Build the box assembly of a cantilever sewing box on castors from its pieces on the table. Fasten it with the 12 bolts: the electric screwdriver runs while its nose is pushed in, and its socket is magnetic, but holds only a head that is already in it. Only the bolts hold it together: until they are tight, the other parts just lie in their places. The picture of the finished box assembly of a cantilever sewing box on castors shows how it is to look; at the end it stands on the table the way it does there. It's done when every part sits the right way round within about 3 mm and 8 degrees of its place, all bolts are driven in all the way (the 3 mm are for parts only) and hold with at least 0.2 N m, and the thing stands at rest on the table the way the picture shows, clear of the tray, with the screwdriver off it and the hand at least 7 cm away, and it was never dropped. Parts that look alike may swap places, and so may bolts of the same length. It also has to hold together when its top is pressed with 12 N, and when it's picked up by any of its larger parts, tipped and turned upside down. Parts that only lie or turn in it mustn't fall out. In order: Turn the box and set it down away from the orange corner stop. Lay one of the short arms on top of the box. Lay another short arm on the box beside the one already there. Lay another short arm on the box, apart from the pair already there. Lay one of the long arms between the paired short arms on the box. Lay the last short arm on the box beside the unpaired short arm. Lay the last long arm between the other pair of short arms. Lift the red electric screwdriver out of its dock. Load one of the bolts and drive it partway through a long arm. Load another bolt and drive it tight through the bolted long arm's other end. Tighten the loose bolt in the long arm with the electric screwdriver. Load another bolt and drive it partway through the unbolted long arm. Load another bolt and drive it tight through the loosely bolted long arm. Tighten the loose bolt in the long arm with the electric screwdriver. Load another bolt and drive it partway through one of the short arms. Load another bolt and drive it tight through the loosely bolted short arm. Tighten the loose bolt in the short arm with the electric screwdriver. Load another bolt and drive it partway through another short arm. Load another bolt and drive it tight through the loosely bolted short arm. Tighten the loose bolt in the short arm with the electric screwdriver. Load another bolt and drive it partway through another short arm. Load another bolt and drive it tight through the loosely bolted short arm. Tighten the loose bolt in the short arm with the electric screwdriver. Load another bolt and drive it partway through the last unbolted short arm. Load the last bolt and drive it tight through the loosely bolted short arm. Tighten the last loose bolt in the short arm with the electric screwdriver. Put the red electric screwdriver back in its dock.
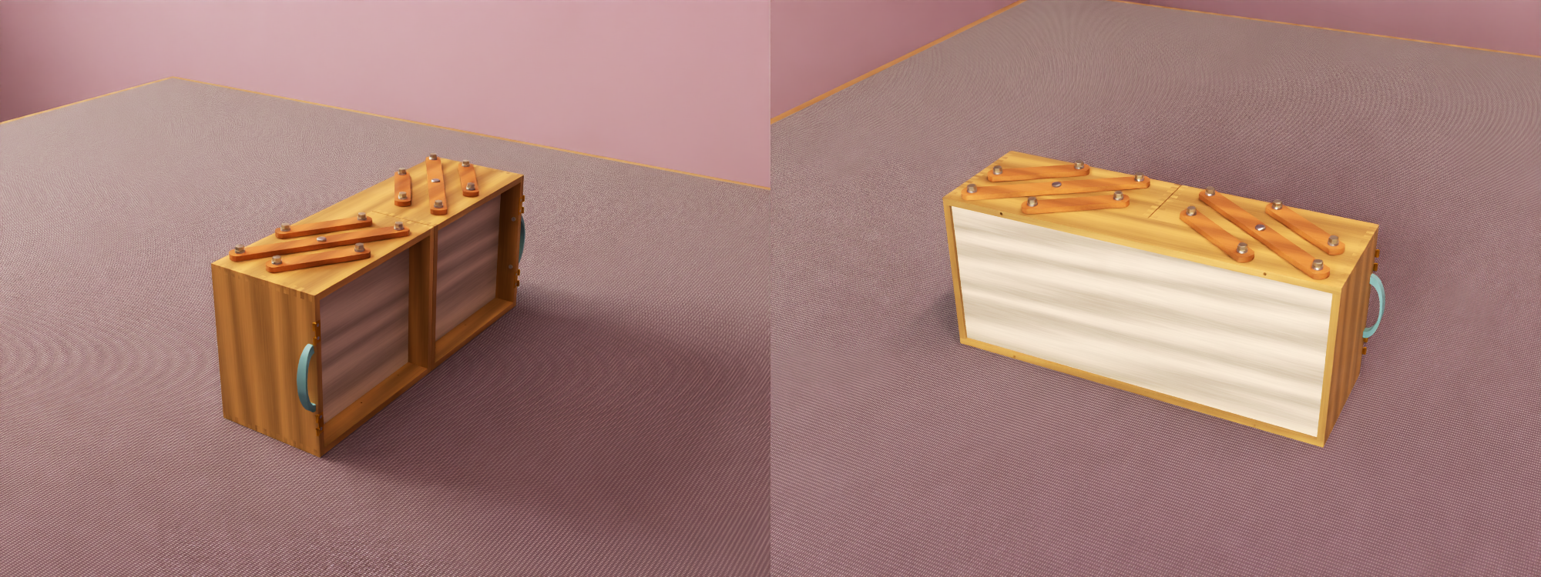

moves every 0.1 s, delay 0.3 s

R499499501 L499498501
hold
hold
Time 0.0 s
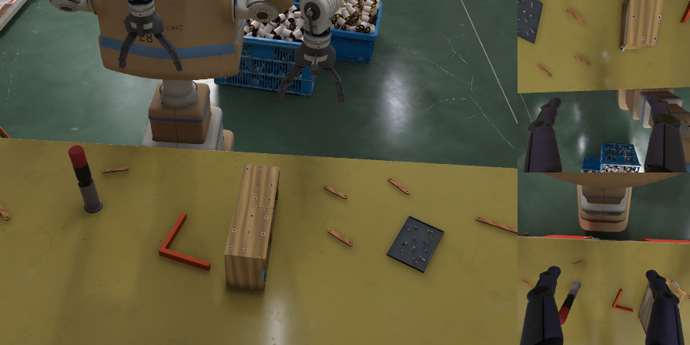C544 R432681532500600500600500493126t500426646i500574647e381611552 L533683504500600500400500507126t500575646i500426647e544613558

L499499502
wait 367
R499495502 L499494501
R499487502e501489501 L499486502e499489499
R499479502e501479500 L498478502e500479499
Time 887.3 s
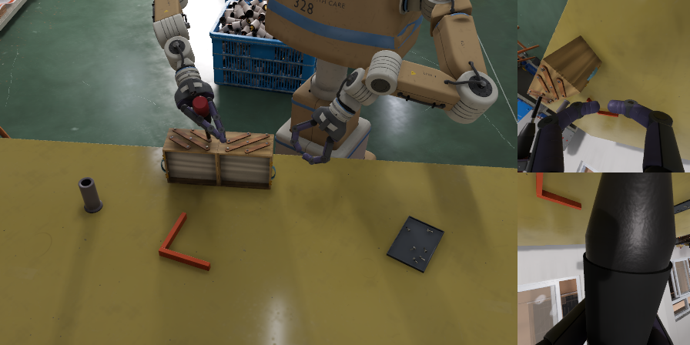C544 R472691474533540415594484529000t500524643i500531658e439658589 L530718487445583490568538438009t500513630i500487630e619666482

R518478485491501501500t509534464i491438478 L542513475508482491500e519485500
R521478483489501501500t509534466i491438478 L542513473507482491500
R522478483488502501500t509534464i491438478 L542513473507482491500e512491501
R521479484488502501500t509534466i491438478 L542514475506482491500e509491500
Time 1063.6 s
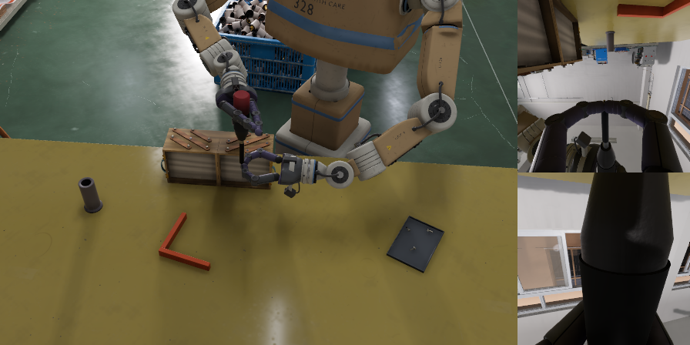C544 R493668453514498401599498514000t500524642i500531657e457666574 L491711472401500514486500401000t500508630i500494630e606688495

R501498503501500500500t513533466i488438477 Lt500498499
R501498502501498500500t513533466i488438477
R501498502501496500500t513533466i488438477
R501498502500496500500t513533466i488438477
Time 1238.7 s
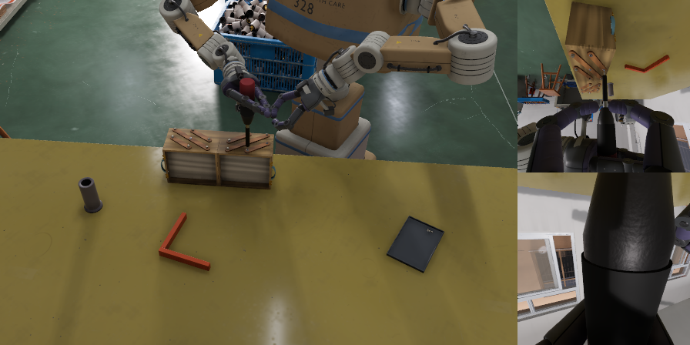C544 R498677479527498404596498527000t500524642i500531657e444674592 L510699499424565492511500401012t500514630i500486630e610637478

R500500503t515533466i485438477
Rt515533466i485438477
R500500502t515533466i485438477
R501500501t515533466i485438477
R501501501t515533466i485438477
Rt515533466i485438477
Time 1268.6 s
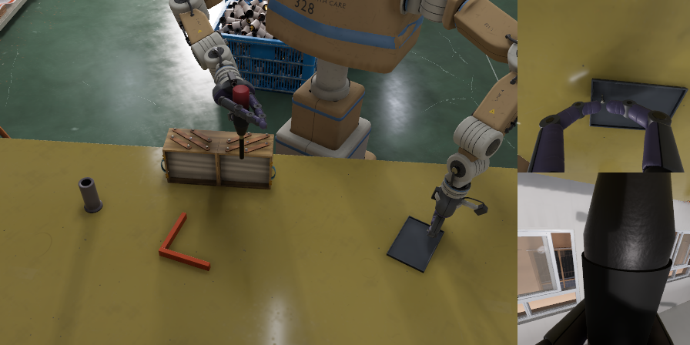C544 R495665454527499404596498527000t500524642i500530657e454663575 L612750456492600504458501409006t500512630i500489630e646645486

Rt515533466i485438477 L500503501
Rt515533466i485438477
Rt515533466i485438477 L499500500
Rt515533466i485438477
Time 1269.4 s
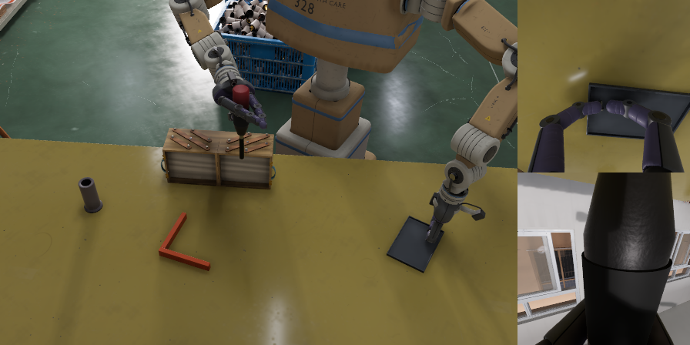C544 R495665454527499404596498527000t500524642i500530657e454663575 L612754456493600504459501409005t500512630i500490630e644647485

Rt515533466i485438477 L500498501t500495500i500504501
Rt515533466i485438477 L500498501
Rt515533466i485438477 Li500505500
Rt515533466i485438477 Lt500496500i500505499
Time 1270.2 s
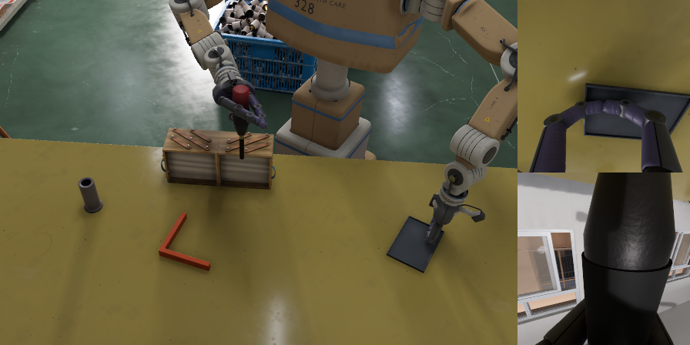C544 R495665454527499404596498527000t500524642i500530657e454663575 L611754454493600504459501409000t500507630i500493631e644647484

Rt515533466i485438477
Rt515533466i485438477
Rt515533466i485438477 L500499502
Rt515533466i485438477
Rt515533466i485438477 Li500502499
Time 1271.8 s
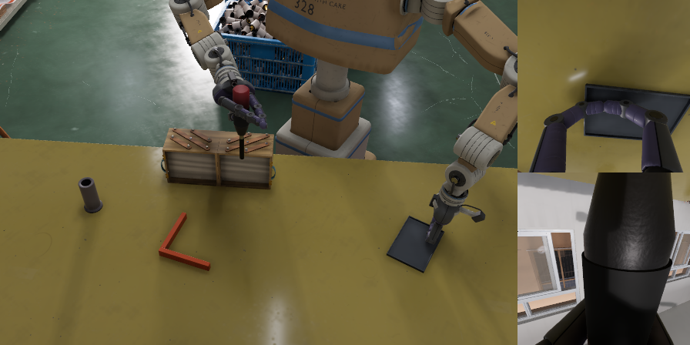C544 R495665454527499404596499527000t500524642i500530657e454663575 L612754454492600504459501409000t500508630i500494630e647655487

Rt515533466i485438477 L500485501
Rt515533466i485438477 L500482502
Rt515533466i485438477 L500484502
Rt515533466i485438477 L500489502
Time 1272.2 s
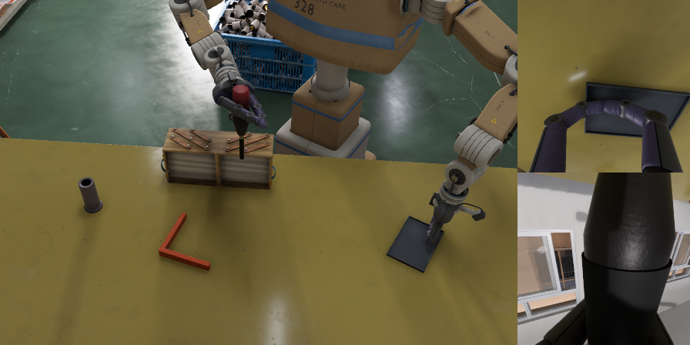C544 R495665454527499404596498527000t500524642i500530657e454663575 L611752455493600504459501409000t500508630i500494630e647655487

Rt515533466i485438477 L500494501
Rt515533466i485438477
Rt515533466i485438477
Rt515533466i485438477
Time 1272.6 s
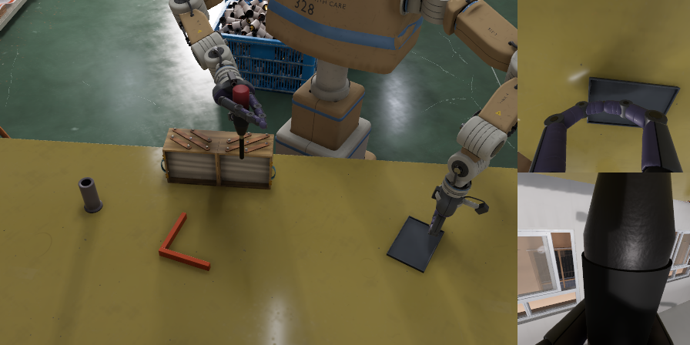C544 R495665454527499404596498527000t500524642i500530657e454663575 L612747455492600504459501409000t500508630i500494631e649652488

Rt515533466i485438477
Rt515533466i485438477
Rt515533466i485438477
Rt515533466i485438477
Rt515533466i485438477
Rt515533466i485438477
Rt515533466i485438477
Rt515533466i485438477
Rt515533466i485438477
Rt515533466i485438477
Rt515533466i485438477 L499496502
Rt515533466i485438477 L497494502500499501500
Rt515533466i485438477 L491490502500498503500
Rt515533466i485438477 L485487504501496506500
Rt515533466i485438477 L475485506503493510500
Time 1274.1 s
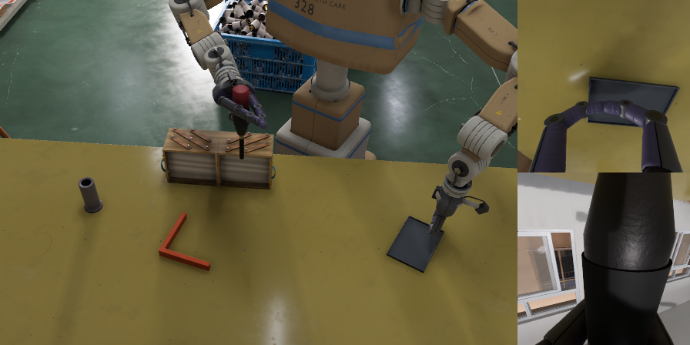C544 R495665454527499404596498527000t500524642i500530657e454663575 L611747455493600504459501409000t500508630i500494631e649652488

Rt515533466i485438477 L466484507504491513500
Rt515533466i485438477 L460484508505490515500
Rt515533466i485438477 L457484509505490516500
Rt515533466i485438477 L456485510506491516500
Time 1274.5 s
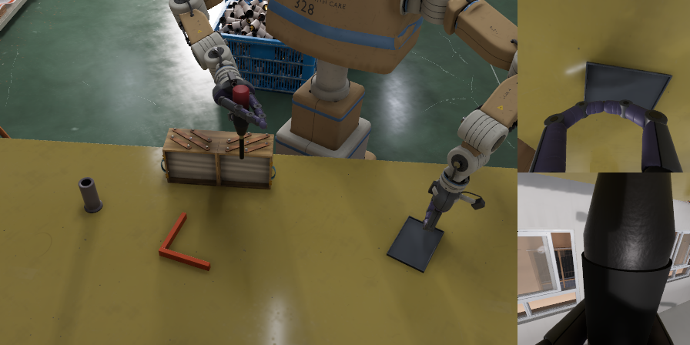C544 R495665454527499404596498527000t500524642i500530657e454663575 L605742456484599505465499406000t500508630i500494631e650651488

Rt515533466i485438477 L456486511506492517500
Rt515533466i485438477 L456486510505495517500
Rt515533466i485438477 L455486509504497518500
Rt515533466i485438477 L453485507504498518500
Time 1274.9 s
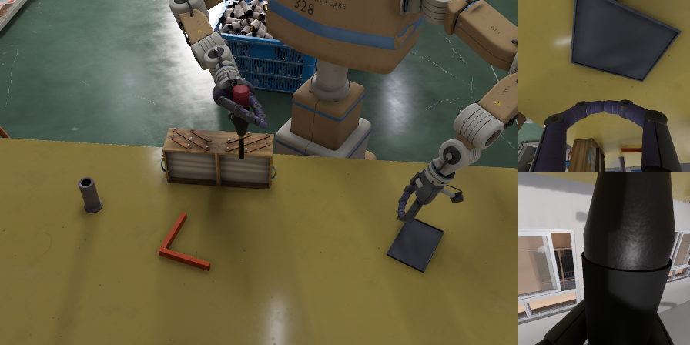C544 R495665454527499404596498527000t500524642i500530657e454663575 L587736458462592508478500402000t500507630i500494631e650652488

Rt515533466i485438477 L453485506503498518500
Rt515533466i485438477 L454486507502499518500
Rt515533466i485438477 L456486509502500518500
Rt515533466i485438477 L456486510503500518500e486513498
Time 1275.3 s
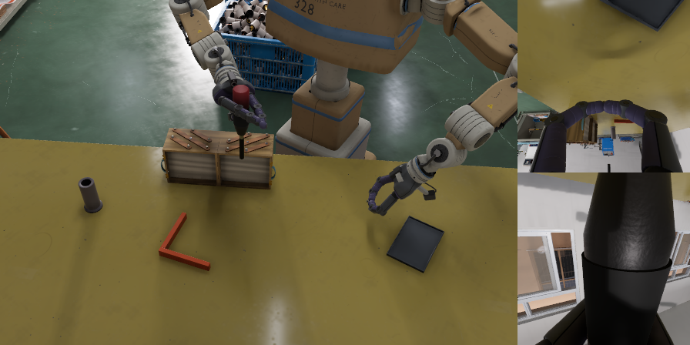C544 R495665454527499404596498527000t500524642i500530657e454663575 L567731461441580511484501401000t500507630i500494631e649656488

Rt515533466i485438477 L456486511503499518500
Rt515533466i485438477 L456487511502499517500
Rt515533466i485438477 L455488511502499518500
Rt515533466i485438477 L456488509502499518500
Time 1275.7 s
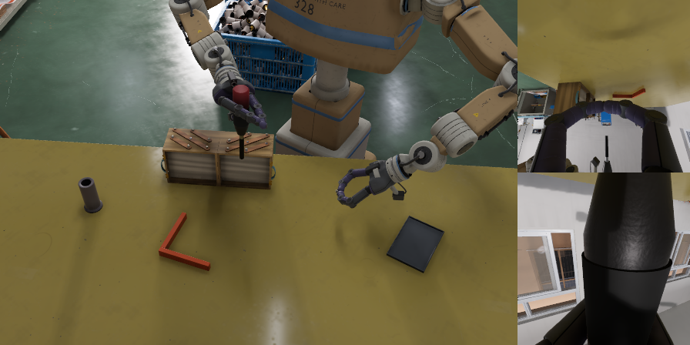C544 R495665454527499404596498527000t500524642i500530657e454663575 L548725464423562513484501401000t500507630i500494631e644661487

Rt515533466i485438477 L456488508502499518500
Rt515533466i485438477 L455487508502499517500
Rt515533466i485438477 L455487509502499517500
Rt515533466i485438477 L454486510502499517500
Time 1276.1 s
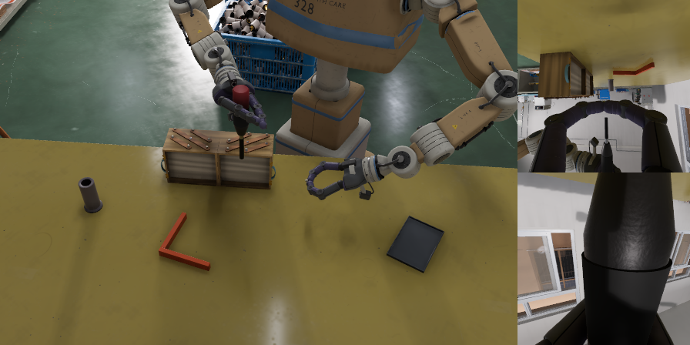C544 R495665454527499404596498527000t500524642i500530657e454663575 L529720467410541514484501401000t500507630i500494631e637669487

Rt515533466i485438477 L456487510502498516500
Rt515533466i485438477 L461489509502499514500
Rt515533466i485438477 L466493508502499511500
Rt515533466i485438477 L472495506501499507500
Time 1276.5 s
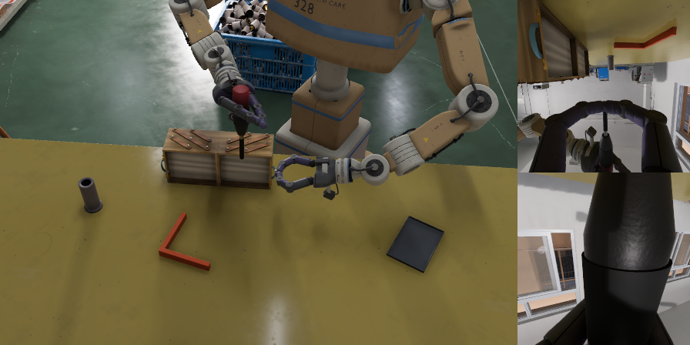C544 R495665454527499404596498527000t500524642i500530657e454663575 L509714470403517515485500401000t500507630i500494631e624679489

Rt515533466i485438477 L479497505
R500497502t515533466i485438477 L487498504
Rt515533466i485438477 L493499503
Rt515533466i485438477
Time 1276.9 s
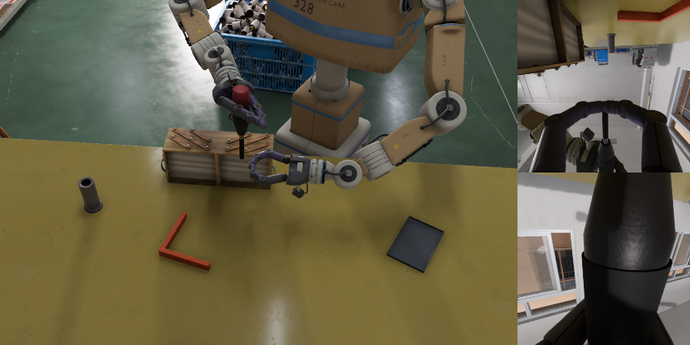C544 R495665454527499404596498527000t500524642i500530657e454663575 L495711472401501515485500401000t500507630i500494631e610685493

Rt515533466i485438477
Rt515533466i485438477
Rt515533466i485438477
Rt515533466i485438477
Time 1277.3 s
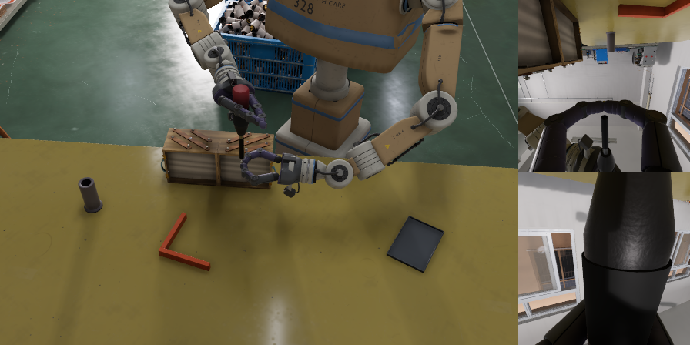C544 R495664454527499404596498527000t500524642i500530657e454663575 L491711472401501514486500401000t500507630i500494631e606685493

R500498502t515533466i485438477
Rt515533466i485438477
Rt515533466i485438477
Rt515533466i485438476
Rt515533466i485438476
Rt515533466i485438477
Rt515533466i485438477
Rt515533466i485438477
Rt515533466i485438477
Rt515533466i485438477
Rt515533466i485438477
Rt515533466i485438477
Rt515533466i485438477
Rt515533466i485438477
Rt515533466i485438477
Rt515533466i485438477
Rt515533466i485438477
Rt515533466i485438477
Rt515533466i485438477
Rt515533466i485438477
Rt515533466i485438477
Rt515533466i485438477
Rt515533466i485438477
Rt515533466i485438477
Rt515533466i485438477
Rt515533466i485438477
Rt515533466i485438477
Rt515533466i485438477
Rt515533466i485438477
Rt515533466i485438477
Rt515533466i485438477
Rt515533466i485438477
Rt515533466i485438477
Rt515533466i485438477
Rt515533466i485438477
Rt515533466i485438477
Rt515533466i485438477
Rt515533466i485438477
R500498502501501500500t515533466i485438477
R498499501501503500500t515533466i485438477
R497501501501506500500t515533466i485438477
R496502501501509500500t515533466i485438477
R495503502501510500500t515533466i485438477
R496502502500508500500t515533466i485438477
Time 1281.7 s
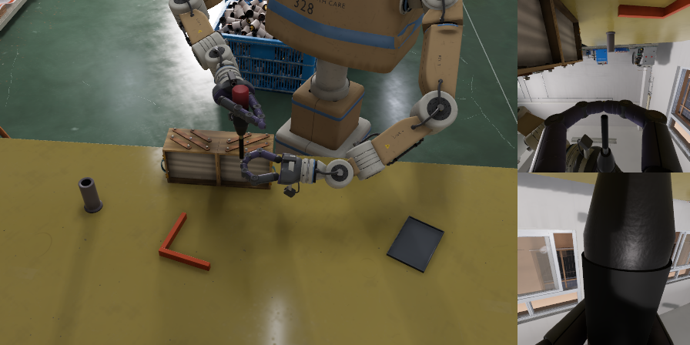C544 R494665454525499403597498525000t500524642i500530657e454663575 L491711472401501514486500401000t500507630i500494631e606685493

R497501502500505500500t515533466i485438477 L500498502
Rt515533466i485438477
R500498501501501500500t515533466i485438477
R500498501501501500500t515533466i485438477
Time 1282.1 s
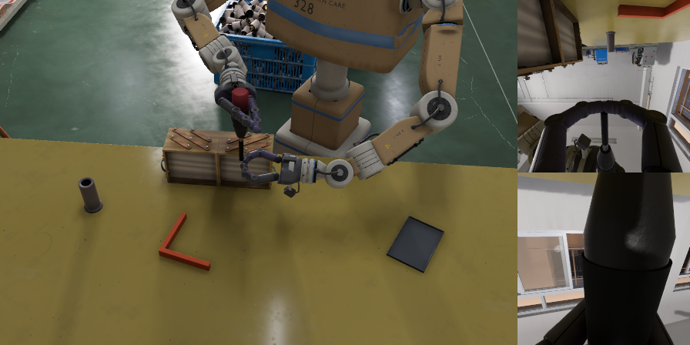C544 R492667454513499401599498513000t500524642i500530657e456666575 L491711472401501514486500401000t500507630i500494631e606685493

R500498502t515533466i485438477
Rt515533466i485438477
R500498502t515533466i485438477
Rt515533466i485438477
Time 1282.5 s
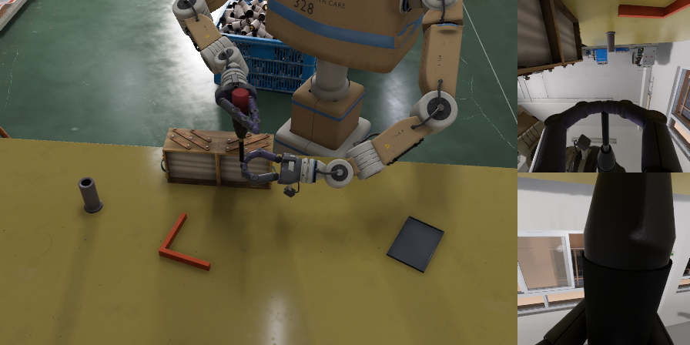C544 R492667454511499401599498511000t500524642i500530657e457666574 L491711472401501514486500401000t500507630i500494631e606685493

Rt515533466i485438477
Rt515533466i485438477
Rt515533466i485438477
Rt515533466i485438477
Rt515533466i485438477
Rt515533466i485438477
Rt515533466i485438477
Rt515533466i485438477
Rt515533466i485438477
Rt515533466i485438477
Rt515533466i485438477
Rt515533466i485438477
Rt515533466i485438477
Rt515533466i485438477
Rt515533466i485438477
Rt515533466i485438477
R500499502t515533466i485438476
R500500502t515533466i485438476
R500501502t515533466i485438477
Rt515533466i485438477
R501499502500499500500t515533466i485439477
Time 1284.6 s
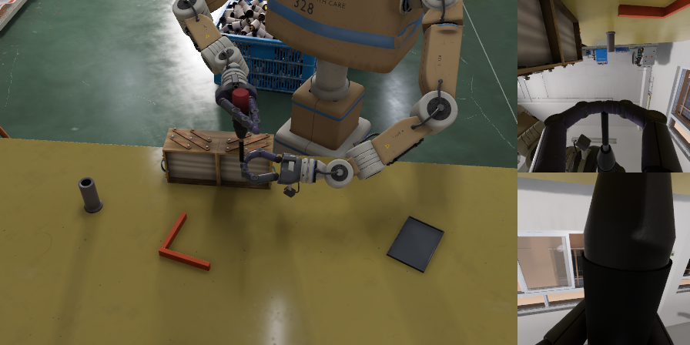C544 R492667454511499401599498511000t500524642i500530657e457666574 L491711472401501514486500401000t500507630i500494631e606685493

R502499502500497500500t515533466i485438477
R502500502501496500500t515533466i485438477
R502499502501496500500t515533466i485438477
R501498502t515533466i485439477
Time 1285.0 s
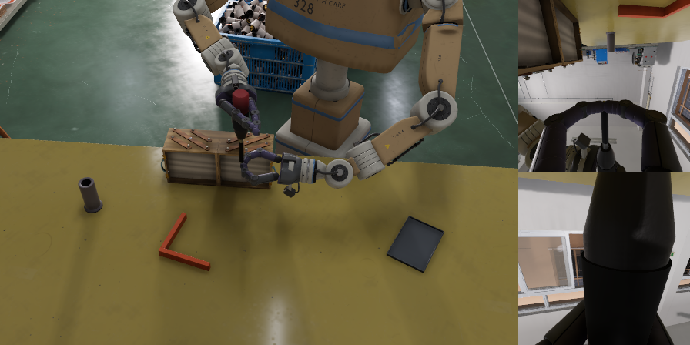C544 R492668454512499401599498512000t500524642i500531657e457667574 L491711472401501514486500401000t500507630i500494631e606685493

Rt515533466i485439477
R499498501501503500500t515533466i485439477
R497498501501505500500t515533466i485438477
R497498501500507500500t515533466i485438477
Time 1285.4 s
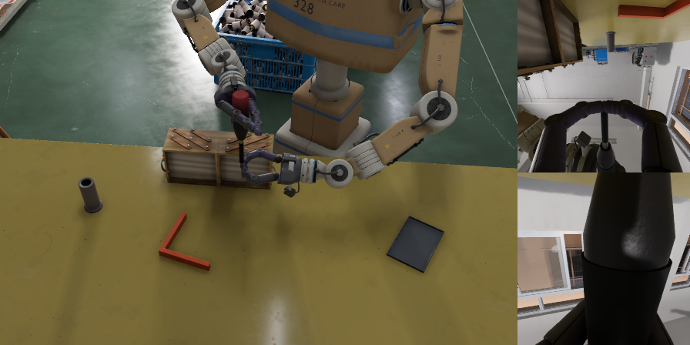C544 R493668454517499401599498517000t500524642i500531657e456666575 L491711472401501514486500401000t500507630i500494631e606686493

R497498502500507500500t515533466i485439477
R498499503501506500500t515533466i485439477
Rt515533466i485439477
R500498503500500500500t515533466i485439477
